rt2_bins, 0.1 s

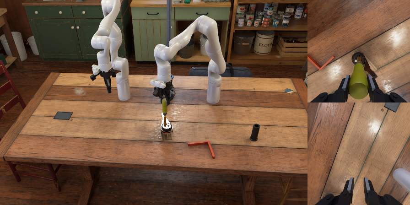R 370 -340 1051, 0 1 -100, -92 -38 0, 20. L 469 13 1046, 1 0 -100, -49 -87 -1, 34. Camera 1814 136 2060, -79 -11 -60, -11 99 -4

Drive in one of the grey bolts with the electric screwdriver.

0 128 128 128 128 128 128 194 128 128 127 128 128 127 196
